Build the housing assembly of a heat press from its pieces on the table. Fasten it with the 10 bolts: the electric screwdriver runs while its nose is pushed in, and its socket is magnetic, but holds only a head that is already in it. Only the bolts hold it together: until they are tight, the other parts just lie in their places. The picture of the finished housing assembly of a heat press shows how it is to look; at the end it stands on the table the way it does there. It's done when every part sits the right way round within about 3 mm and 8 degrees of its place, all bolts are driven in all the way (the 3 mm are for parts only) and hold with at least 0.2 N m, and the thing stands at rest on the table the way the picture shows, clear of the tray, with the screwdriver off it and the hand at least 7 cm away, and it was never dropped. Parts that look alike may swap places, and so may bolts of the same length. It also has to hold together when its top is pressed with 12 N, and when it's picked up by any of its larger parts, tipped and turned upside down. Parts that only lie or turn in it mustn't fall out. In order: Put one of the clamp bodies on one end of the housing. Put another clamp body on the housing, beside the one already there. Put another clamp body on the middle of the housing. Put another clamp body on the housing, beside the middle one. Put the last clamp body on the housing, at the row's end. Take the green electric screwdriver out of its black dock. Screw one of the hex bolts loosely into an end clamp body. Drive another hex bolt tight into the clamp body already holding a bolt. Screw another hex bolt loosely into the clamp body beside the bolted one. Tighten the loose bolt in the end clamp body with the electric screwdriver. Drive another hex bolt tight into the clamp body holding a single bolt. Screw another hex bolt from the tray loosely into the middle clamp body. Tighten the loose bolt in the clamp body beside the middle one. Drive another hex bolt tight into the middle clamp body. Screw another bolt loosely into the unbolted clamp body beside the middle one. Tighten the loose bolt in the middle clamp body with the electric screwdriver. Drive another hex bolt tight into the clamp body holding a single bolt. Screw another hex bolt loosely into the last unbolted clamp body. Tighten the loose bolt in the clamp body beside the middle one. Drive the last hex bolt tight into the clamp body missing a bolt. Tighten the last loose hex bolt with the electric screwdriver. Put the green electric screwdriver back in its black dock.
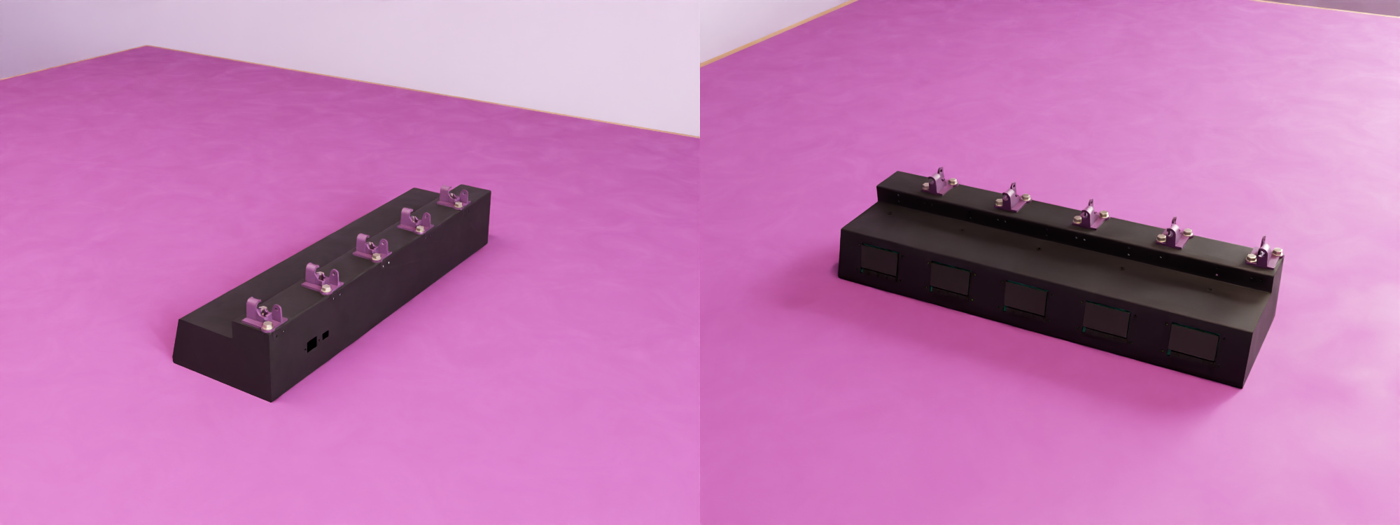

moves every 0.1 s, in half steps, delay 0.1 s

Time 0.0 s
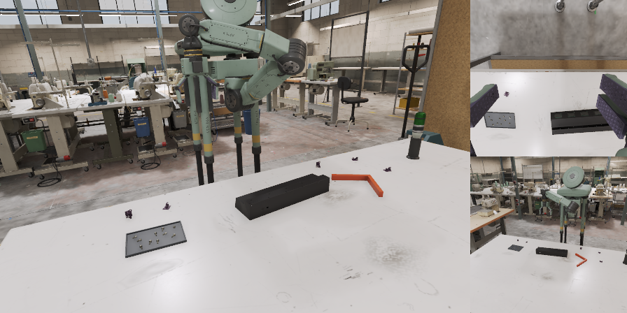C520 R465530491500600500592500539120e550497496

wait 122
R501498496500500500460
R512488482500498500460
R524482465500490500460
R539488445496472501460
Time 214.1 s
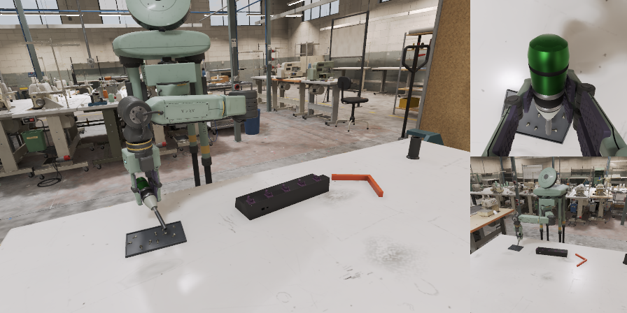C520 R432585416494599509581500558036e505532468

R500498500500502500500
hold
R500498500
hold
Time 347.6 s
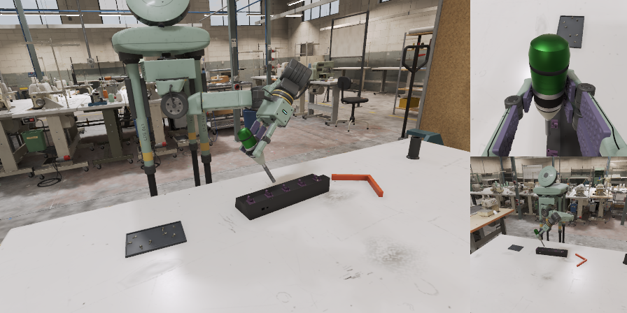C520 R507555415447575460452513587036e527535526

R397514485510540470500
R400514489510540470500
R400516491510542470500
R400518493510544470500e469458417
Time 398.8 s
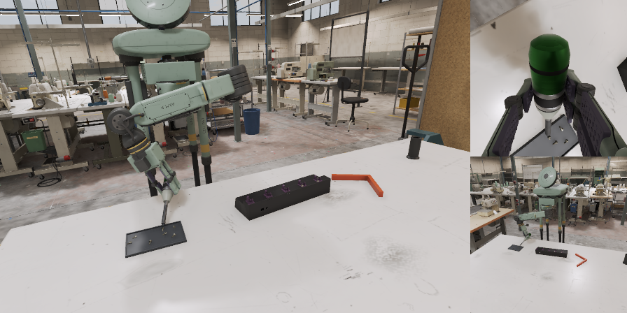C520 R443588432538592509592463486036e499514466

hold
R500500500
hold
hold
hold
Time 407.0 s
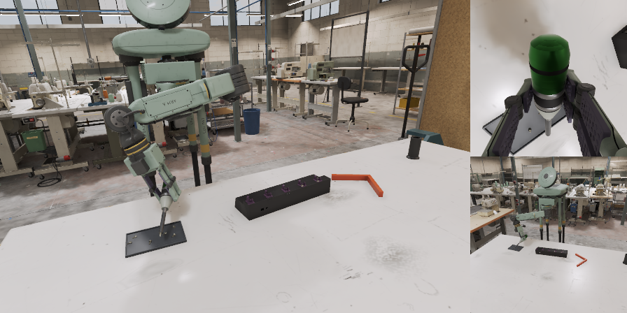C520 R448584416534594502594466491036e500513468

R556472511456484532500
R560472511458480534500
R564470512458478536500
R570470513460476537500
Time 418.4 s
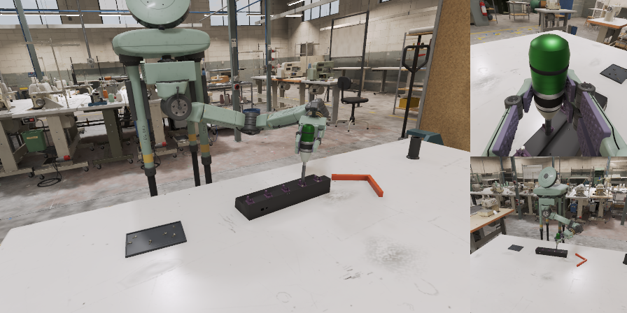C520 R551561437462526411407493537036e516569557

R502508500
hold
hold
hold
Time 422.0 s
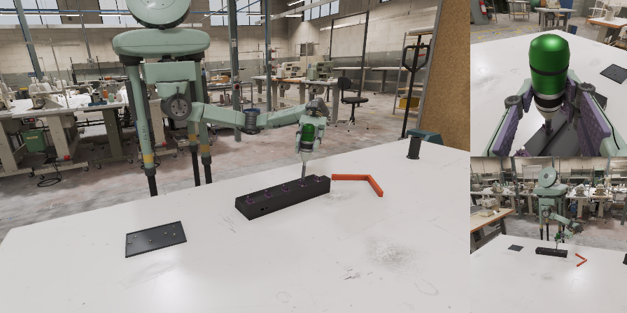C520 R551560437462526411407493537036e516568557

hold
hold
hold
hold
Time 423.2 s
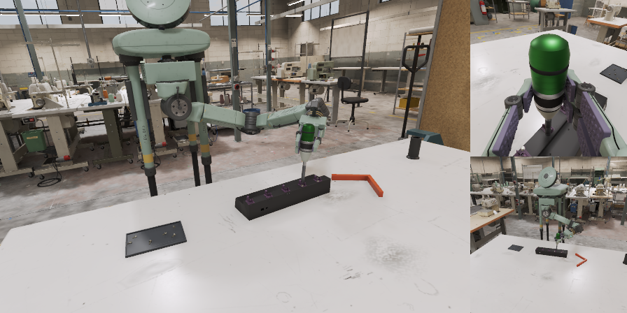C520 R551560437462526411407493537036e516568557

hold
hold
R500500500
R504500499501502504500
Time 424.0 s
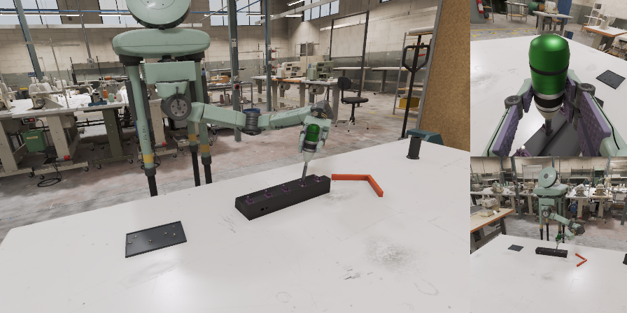C520 R554561437459521412409482538036e517569554

R526506499501500524500
R522504499501498520500
R516500500500498514500
R512492500499500508500
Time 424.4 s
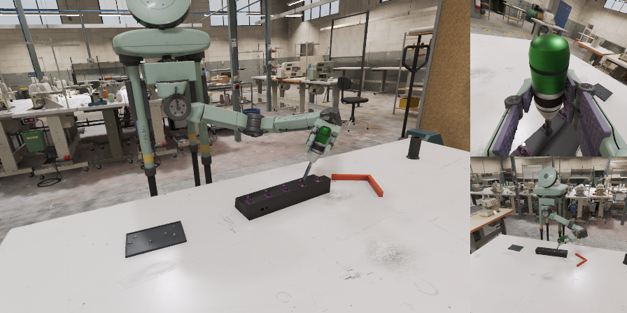C520 R560562437455514412414465538036e519569548

R510486501501500506500
R504478498
R491466495
R470458488499502494500
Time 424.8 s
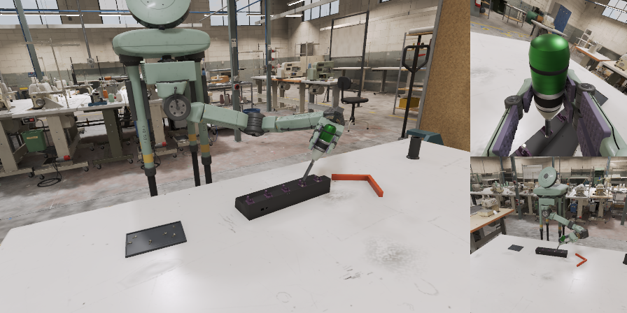C520 R562560437455512412416461537036e520567547

R445460479502510482500
R424468471504516469500
R409478467503520461500e509466505
R401486466503524459500
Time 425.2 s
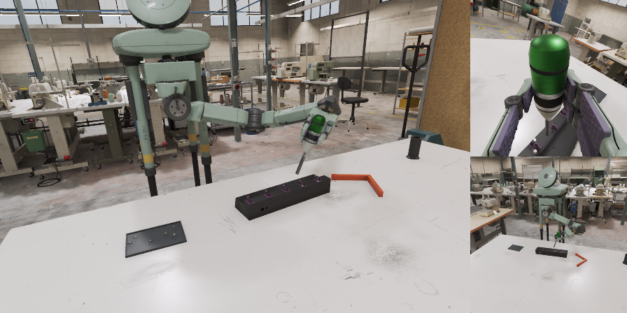C520 R551552432452520415414471542036e520563548

R401494470503524459500
R400500472503526457500
R402502478501526460500
R399504483501528462500
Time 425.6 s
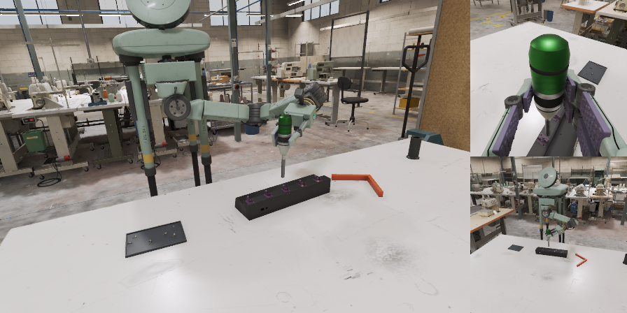C520 R529550425446538425418497557036e522556548

R401508486501528464500
R402508490499530464500
R402510492499532464500
R402512492497532464500e509464473
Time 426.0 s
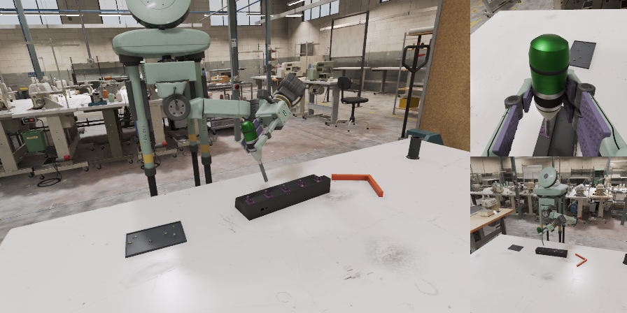C520 R507552422445555437435519573036e524551544

R401518495498534466500
R401522499498534468500
R400524503498536468500
R404524508498538468500
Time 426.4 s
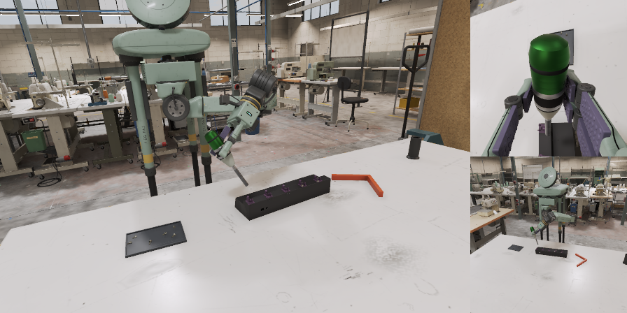C520 R485556421447569450463534586036e526543537

R405526510496540468500
R407528510496540470500
R408532510496542472500
R409536512494544472500
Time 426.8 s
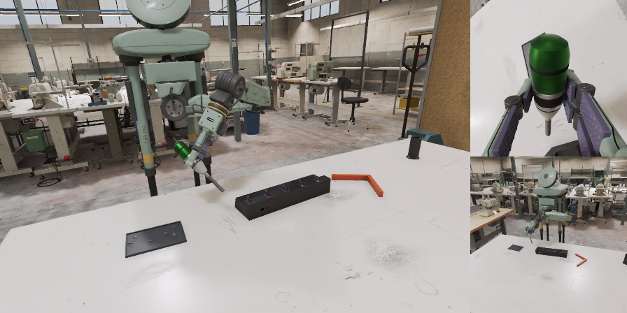C520 R464563422453580463499541591036e527537526

R409538516495546474500
R416540519497546476500
R422546520495546478500
R432552519495540480500
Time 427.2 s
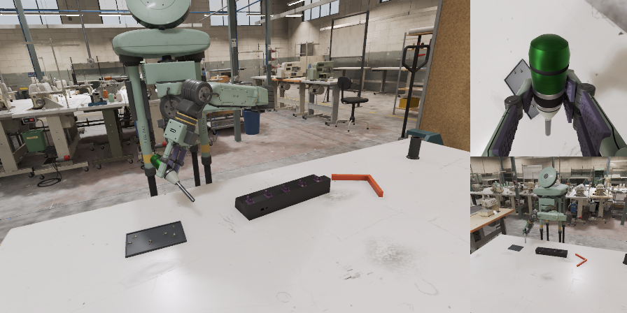C520 R444572425459588476538540583036e525533510

R447548513496526488500
R463544509499514494500
R480536505
R492524503
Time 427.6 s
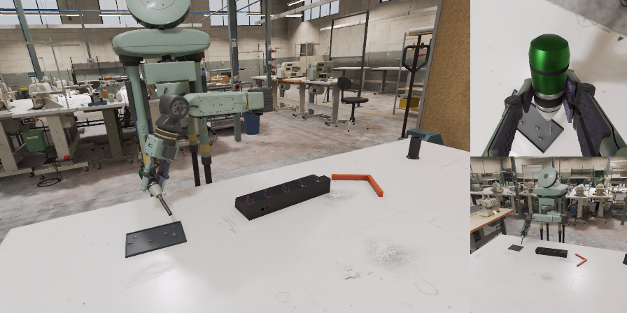C520 R432583428464592482559537572036e522534499

R498510502
R500500500
hold
hold
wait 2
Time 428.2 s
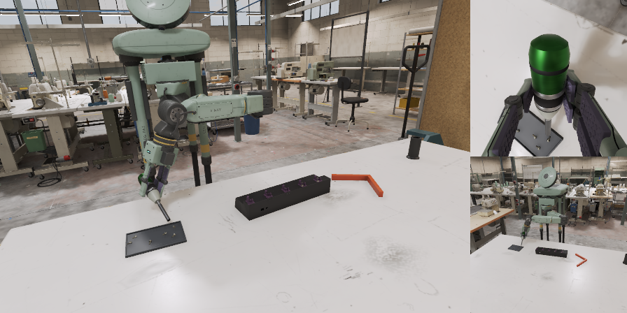C520 R431587429464592482559537572036e522535498

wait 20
R505502495
R513508490
R517510488
R513510490
R507504495
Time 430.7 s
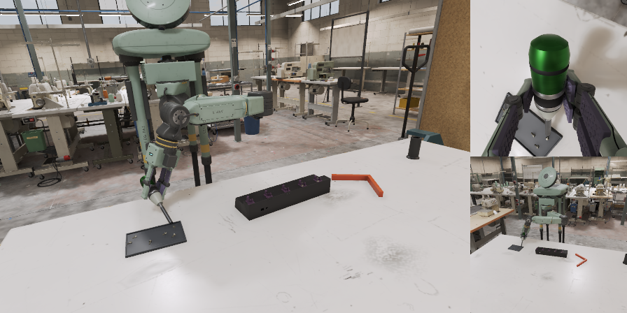C520 R433588427464592482559537572036e522537498

R502500498
hold
hold
hold
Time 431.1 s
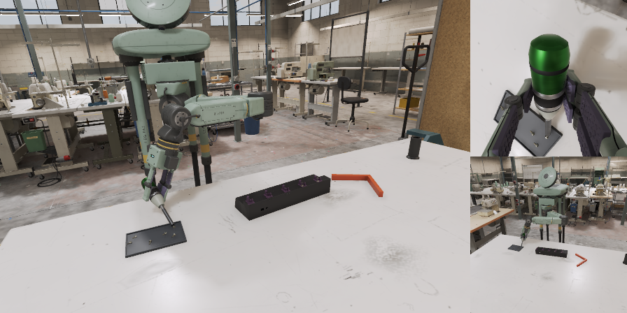C520 R434589426464592482559537572036e522537498

R500498500500500502500
hold
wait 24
R504498498
R505498495
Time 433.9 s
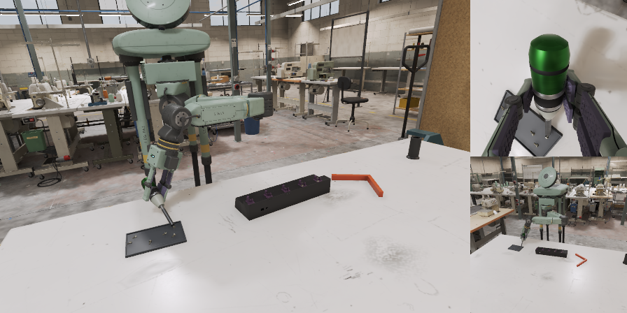C520 R434589426464591482559538572036e522537499

R505498491
R501498492
R501500496
hold
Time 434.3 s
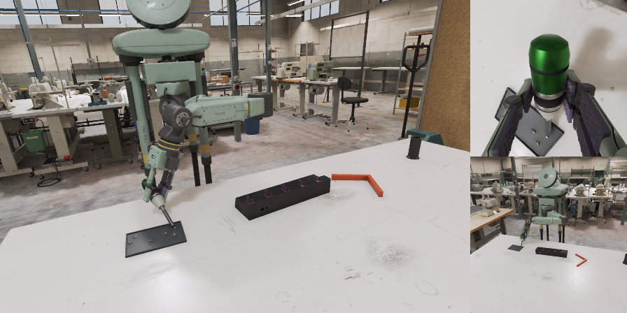C520 R434589424464591482559537572036e522537498

R504500499
R504500499
R504498498
R502498498
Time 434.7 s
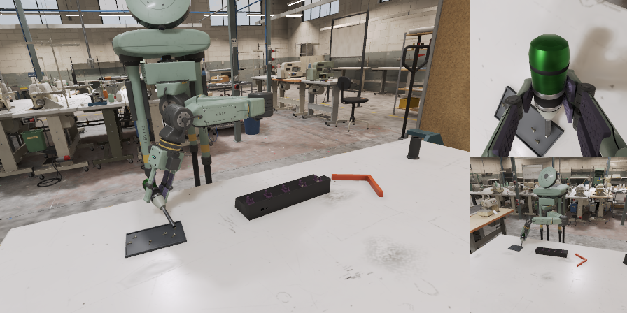C520 R435589424464591482559538571036e522538499

R501498496
R499500496
R503498494
R507498491
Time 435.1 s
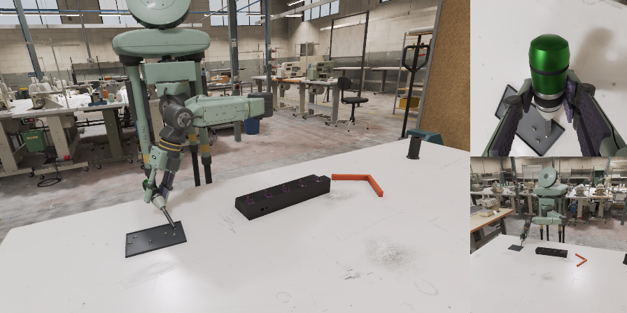C520 R435589423464591482559538572036e522538498

R510498485
R512500480
R513500476
R515500476
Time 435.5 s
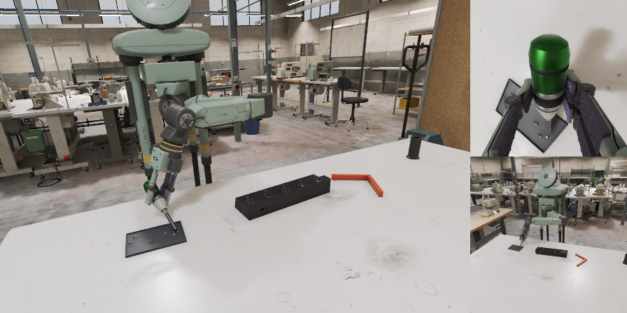C520 R438589419464591482559538571036e522538497

R515500476
R515500476
R511500478
R508500485
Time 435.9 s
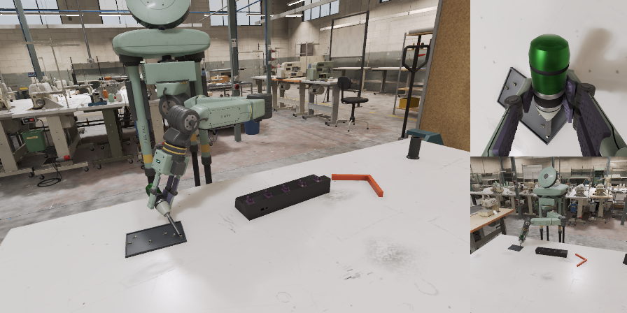C520 R441589414464591482559538571036e521538495

R506498487
R505498491
R503498494
R501500496
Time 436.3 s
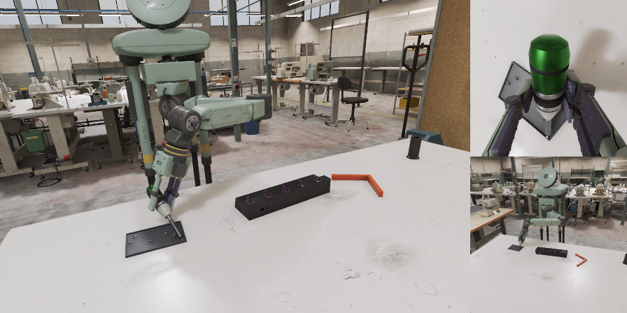C520 R442589411464591482559537571036e520538494

R502498498
R502498498
hold
hold
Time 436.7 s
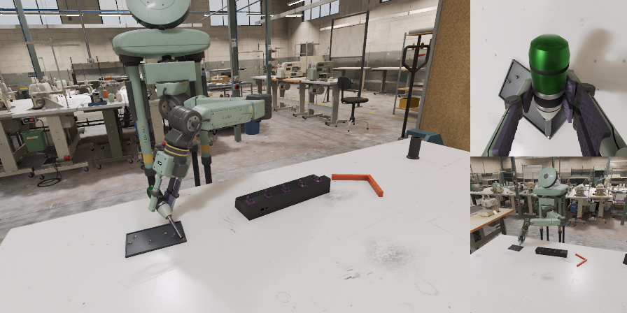C520 R443589411464591482559537572036e520538493

R500498502
R499496504
R495494507
R491494511
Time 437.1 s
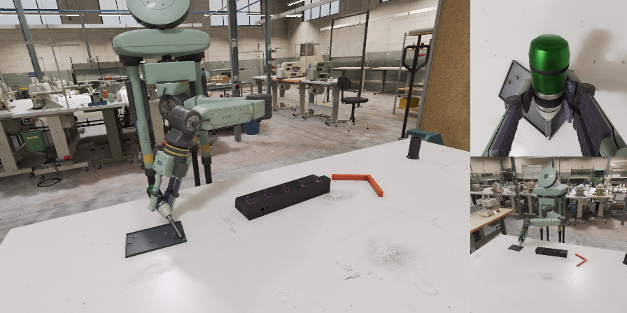C520 R442589411464591482559537572036e520538494

R490496513498500502500
R492496513
R493498509498498502500
R499498504
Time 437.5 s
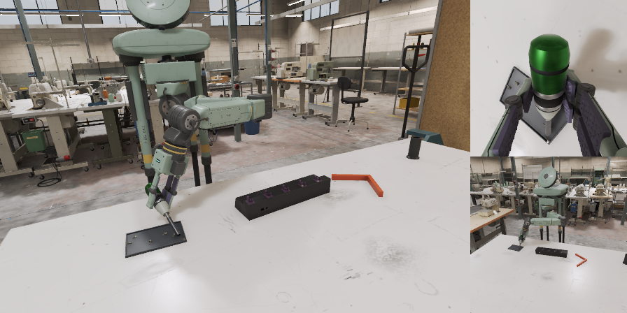C520 R440588414463591481558539571036e521539495

R500498502500500500500
hold
hold
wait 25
R500494500
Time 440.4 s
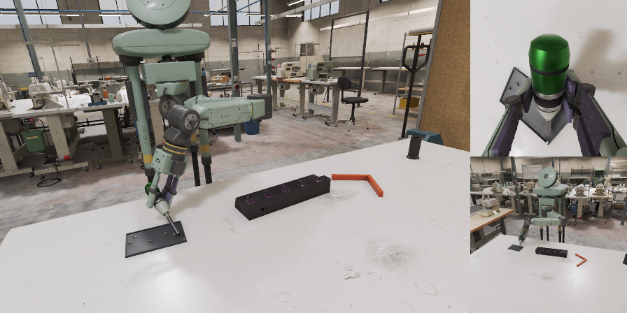C520 R440588414463591481558539572036e521539495

R500482500
R500468500
R500462500
R500462500
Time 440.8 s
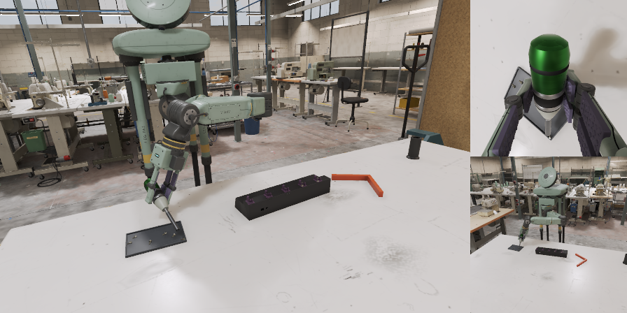C520 R440584414463591481558539572036e521537495

R500468500
R500476500
hold
R500496500
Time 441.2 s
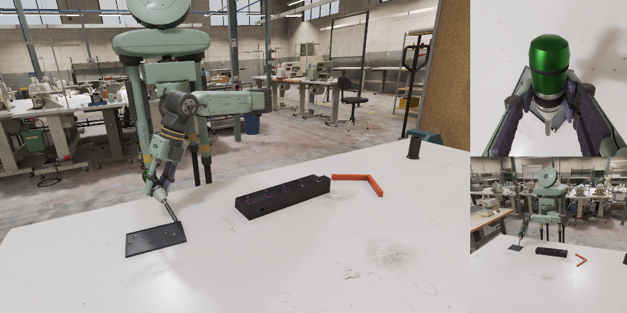C520 R440578414463591481558539572036e521534495

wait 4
B500498500
B501495500
B501492500
B502489500
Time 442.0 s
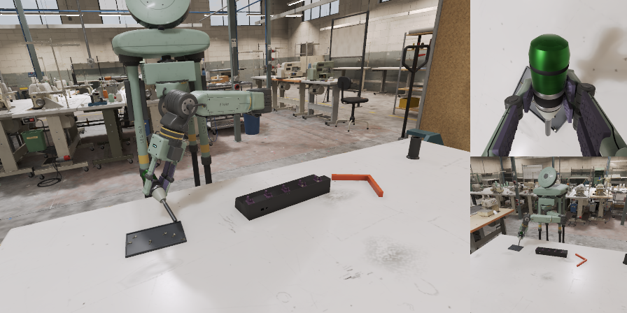C520 R439578414463591481558539572036e520534494

B502486500
B503484500
B503481499
B503478499
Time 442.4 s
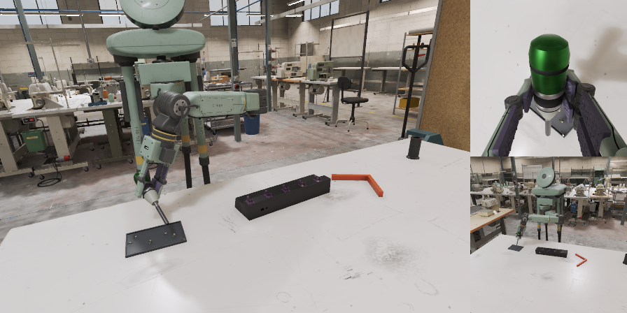C520 R434578411463591481558539572036e515534491

B503475500
B504474500
B505472500
B505469499
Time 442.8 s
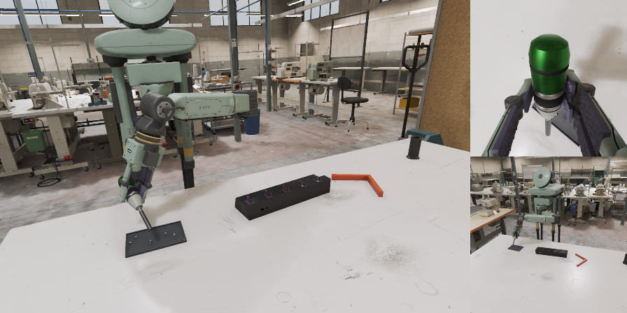C520 R425578405463591481558539572036e506534486

B505467499
B505465499
B506463500
B506461500
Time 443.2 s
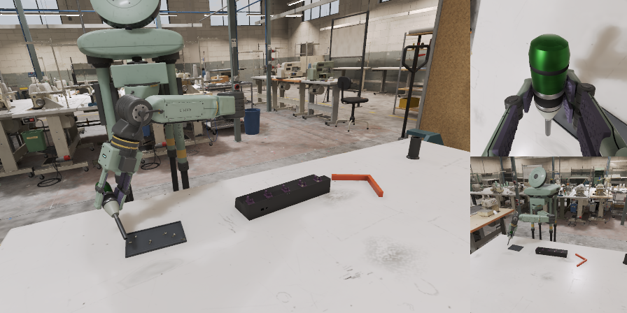C520 R412578397463591481558539571036e493534478

B506460499
B506459499
B507458500
B507457500
